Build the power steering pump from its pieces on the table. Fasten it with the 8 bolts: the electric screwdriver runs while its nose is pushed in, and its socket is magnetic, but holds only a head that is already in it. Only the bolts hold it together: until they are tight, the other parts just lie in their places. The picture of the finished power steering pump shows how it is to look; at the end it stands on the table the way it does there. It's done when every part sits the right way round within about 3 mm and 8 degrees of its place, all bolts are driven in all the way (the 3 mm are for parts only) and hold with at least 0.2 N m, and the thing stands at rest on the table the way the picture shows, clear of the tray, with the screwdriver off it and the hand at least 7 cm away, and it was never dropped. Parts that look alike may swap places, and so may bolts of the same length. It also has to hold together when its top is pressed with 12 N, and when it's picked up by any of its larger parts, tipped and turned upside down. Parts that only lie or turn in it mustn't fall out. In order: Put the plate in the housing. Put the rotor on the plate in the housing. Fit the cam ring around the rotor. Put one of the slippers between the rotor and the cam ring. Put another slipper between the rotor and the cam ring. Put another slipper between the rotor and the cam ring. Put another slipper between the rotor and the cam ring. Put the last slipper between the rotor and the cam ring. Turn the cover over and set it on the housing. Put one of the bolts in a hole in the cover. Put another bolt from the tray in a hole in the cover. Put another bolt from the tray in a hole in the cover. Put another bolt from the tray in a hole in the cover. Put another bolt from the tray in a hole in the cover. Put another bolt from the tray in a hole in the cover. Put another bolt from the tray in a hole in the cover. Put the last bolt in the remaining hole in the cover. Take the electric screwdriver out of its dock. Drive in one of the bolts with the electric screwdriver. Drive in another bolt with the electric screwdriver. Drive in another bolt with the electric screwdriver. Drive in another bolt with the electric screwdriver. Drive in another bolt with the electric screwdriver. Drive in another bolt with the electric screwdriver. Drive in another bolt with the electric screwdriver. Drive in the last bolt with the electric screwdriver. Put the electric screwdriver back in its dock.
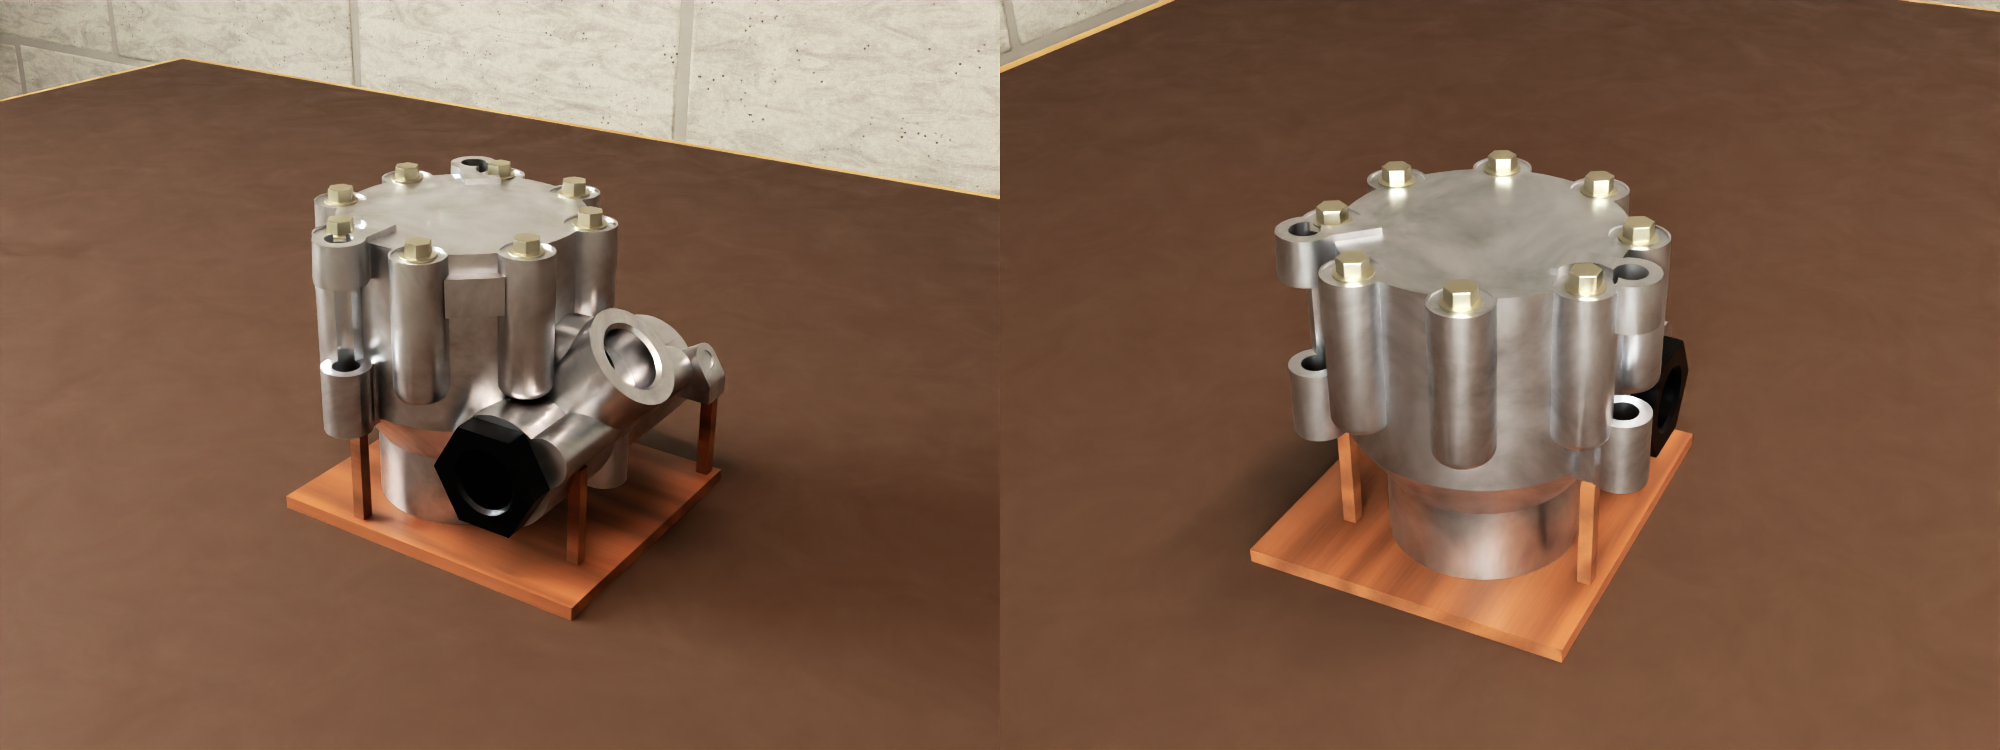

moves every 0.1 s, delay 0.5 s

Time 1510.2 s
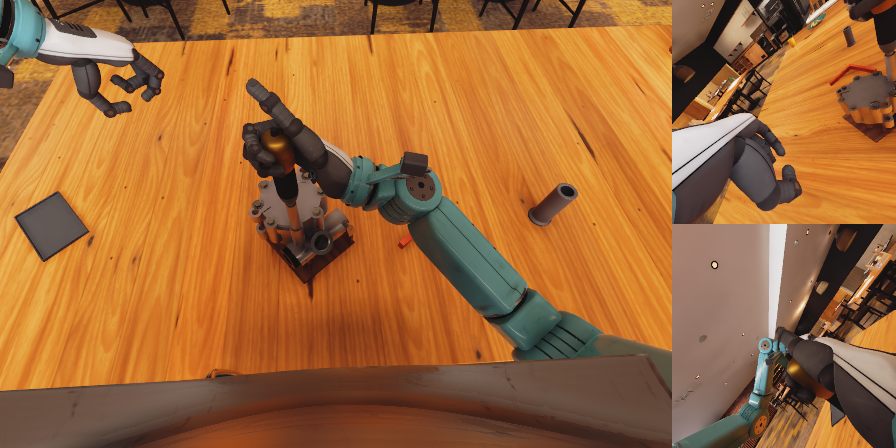C561 R474568306421472446448486584000t568594579i521538582m505530570e572606262 L425586350500600501429500430008t518470607i518436608m507457574e387567273 E497561

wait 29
R500502500e501500500
R500499500
R503494501
R506489503499501501500
R513484504500503501500
R521483505500505500500
R531486508500507499500
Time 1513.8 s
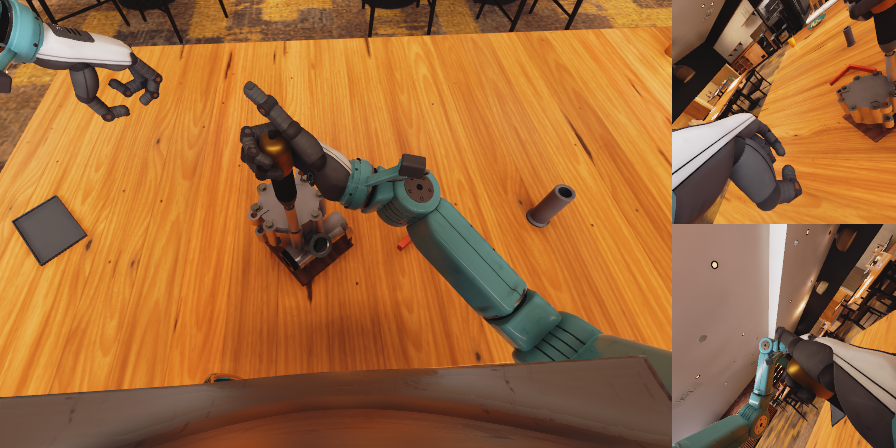C561 R473567306421472446447486584000t568594579i521538582m505530570e572606262 L425587349500600501429500430008t518470607i518436608m507457574e387567272 E497560

R539489511500509499500e532494492
R545493512500510500500
R548496513501511500500e530495480
R549498513501512500500
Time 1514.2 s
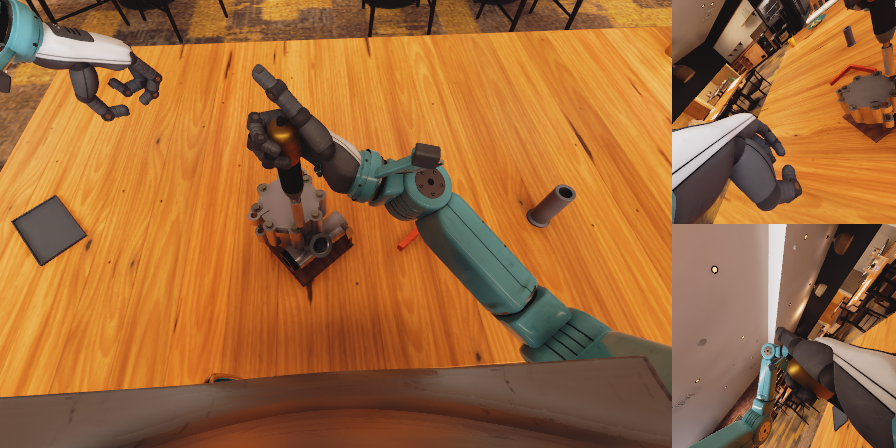C561 R477563307420470448450486585000t568594579i521538582m505530570e574606263 L425586349500600501429500430008t518470607i518436608m507457574e387567272 E497560

R550499514500512500500
R550501514500512500500
R549501513501511500500
R549502513500511500500
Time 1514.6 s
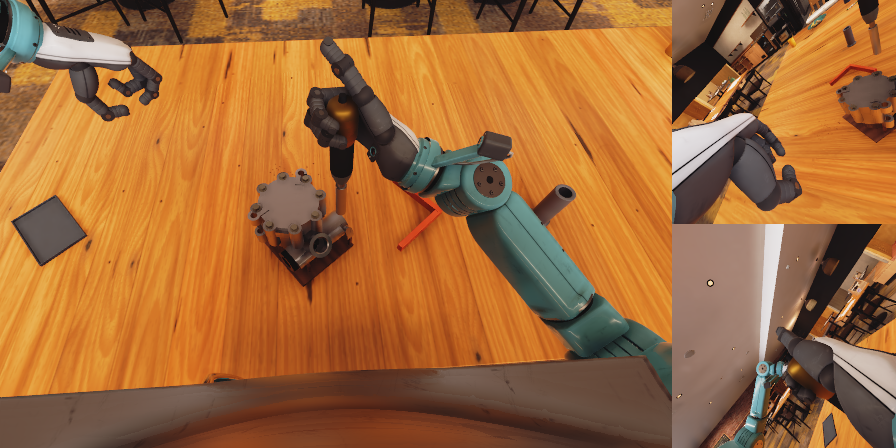C561 R494559312413471460462487591000t568594579i521538582m505530570e586604259 L425586349500600501429500430008t518470607i518436608m507457574e387567272 E497560

R549503513500512500500e511496478
R550504513500512500500
R550504514500512500500
R550503514501512500500
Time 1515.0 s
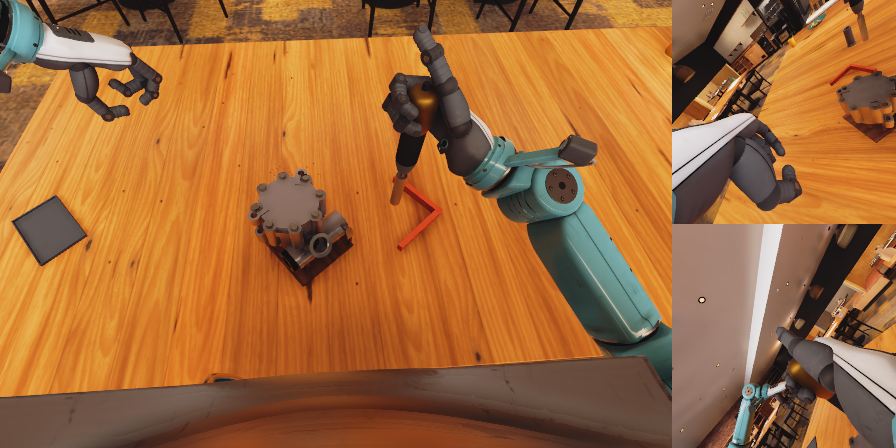C561 R515559319408471475479486597000t568594579i521538582m505530570e596602249 L425587349500600501429500430008t518470607i518436608m507457574e387567272 E497560

R549504515501512500500
R549504514500512500500e504498492
R549505514500512500500
R549505514500512500500
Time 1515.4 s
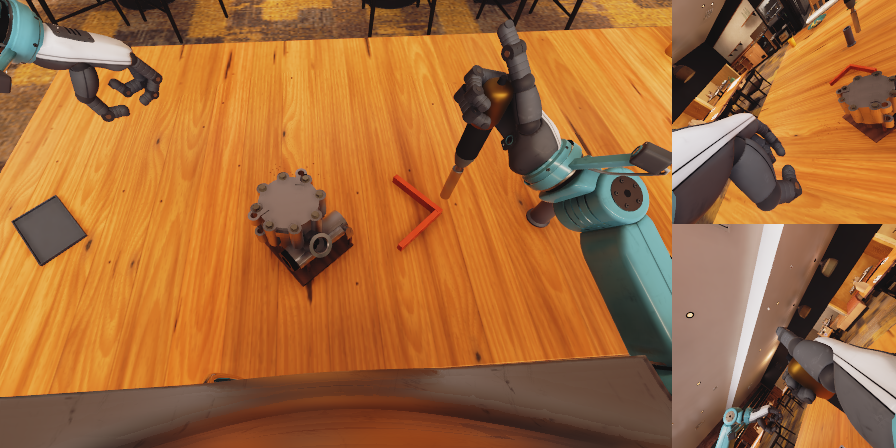C561 R535560325405471492495487599000t568594579i521538582m505530570e601600240 L425587349500600501429500430008t518470607i518436608m507457574e387567272 E497560

R549505514500512500500
R549506514500512500500
R548508514500512500500e503498502
R546509513500511500500
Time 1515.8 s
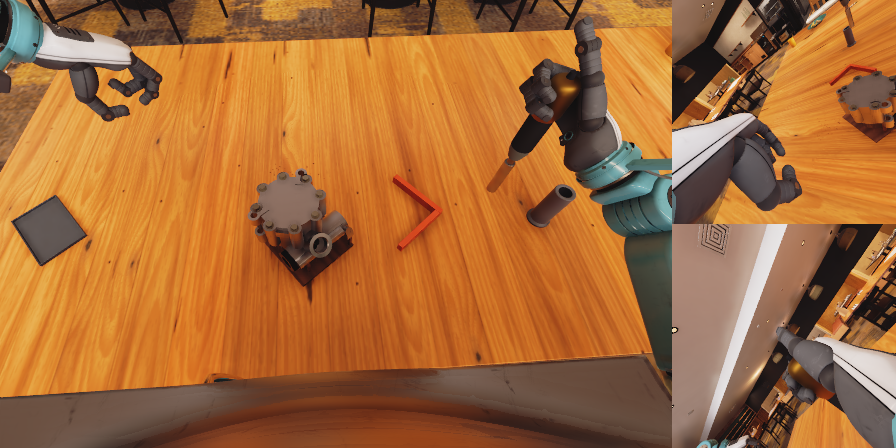C561 R556561331405471508513486598000t568594579i521538582m505530570e602600235 L425587349500600501429500430008t518470607i518436608m507457574e387567272 E497560

R543509512500511499500
R536510510500509499500
R529511509500508500500
R519510506500505500500
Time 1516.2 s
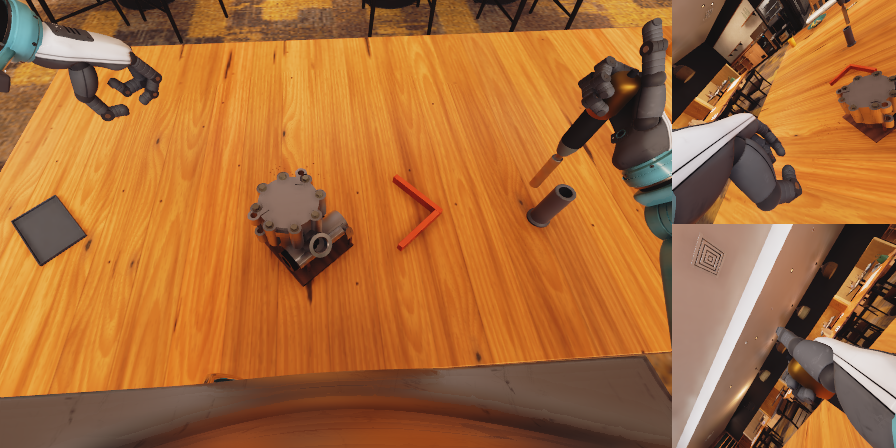C561 R577564338408470524529486595000t568594579i521538582m505530570e602600234 L425586349500600501429500430008t518470607i518436608m507457574e387567272 E497560

R512509503499503499500
R506506501499502499500
R502504501
hold
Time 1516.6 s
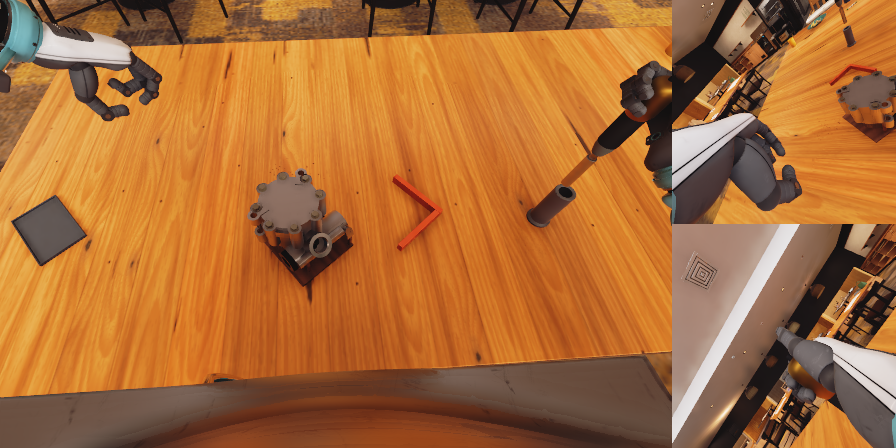C561 R594568343412470537542486590000t568594579i521538582m505530570e602599237 L425586349500600501429500430008t518470607i518436608m507457574e387567272 E497560

R499501500
hold
hold
hold
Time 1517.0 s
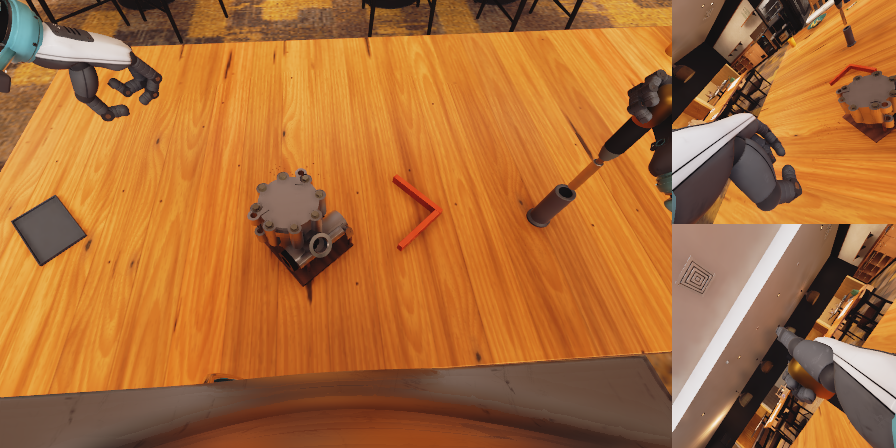C561 R599572345414470541546486588000t568594579i521538582m505530570e601600238 L425586349500600501429500430008t518470607i518436608m507457574e387567272 E497560

hold
hold
hold
hold
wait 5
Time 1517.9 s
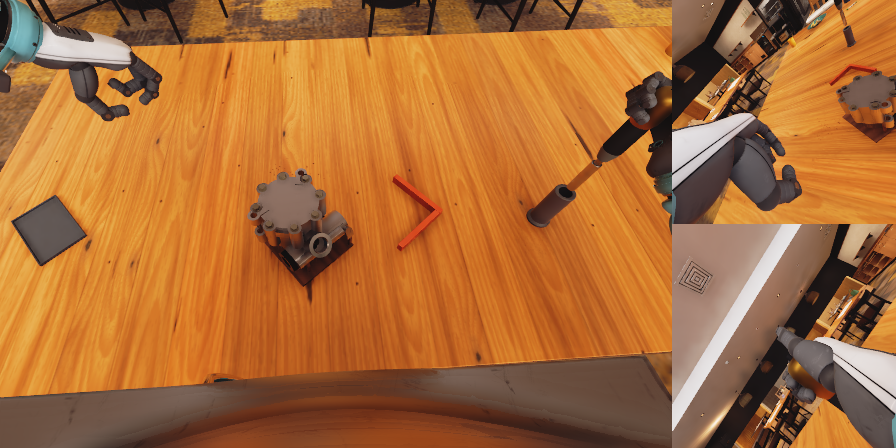C561 R599572345414470541546486588000t568594579i521538582m505530570e601600238 L425586349500600501429500430008t518470607i518436608m507457574e387567272 E497560

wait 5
R500500500
R500503500
R500508500
R500513500500500499500
R500518500
R499521500
R499523500
R500525500
R500527500e494502505
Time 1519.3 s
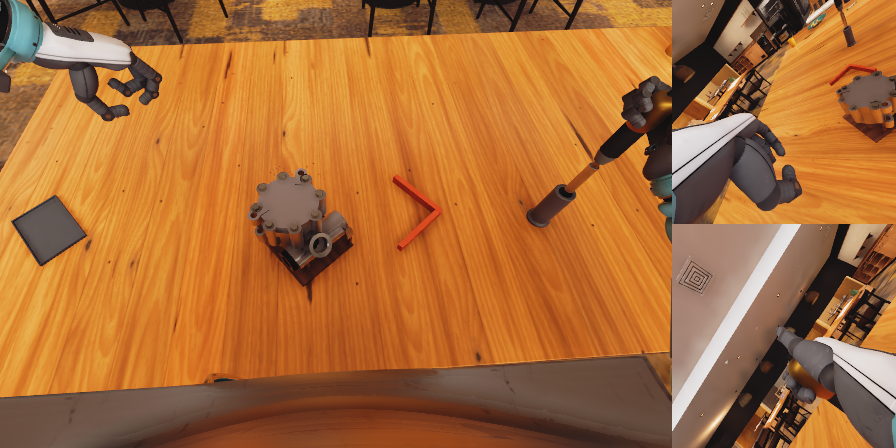C561 R599575345414470541546486587000t568594579i521538582m505530570e600601239 L425586349500600501429500430008t518470607i518436608m507457574e387567272 E497560

R500527500
R499525500
R499521500
R500514500
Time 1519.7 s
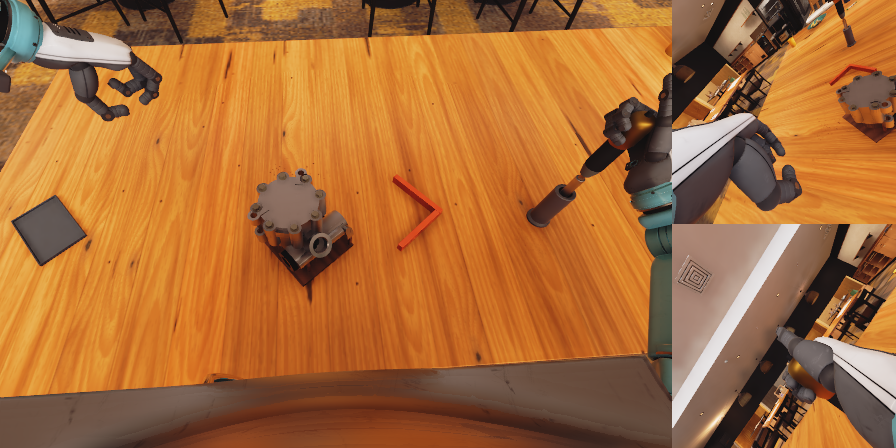C561 R599584345414470541546486587000t568594579i521538582m505530570e596603240 L425586349500600501429500430008t518470607i518436608m507457574e387567272 E497560

R500508500
R500504500
hold
R500500500
